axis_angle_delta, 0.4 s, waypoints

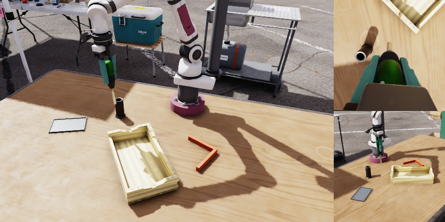R 286 -247 253, -2 6 -100, 97 -25 -4, 33. Camera 1044 201 688, -79 -23 -56, -29 96 2

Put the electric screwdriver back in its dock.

position: -10.4 -3.2 -2.8; rotation: -0.96 -0.27 -0.01 3.8; gripper: 0.0
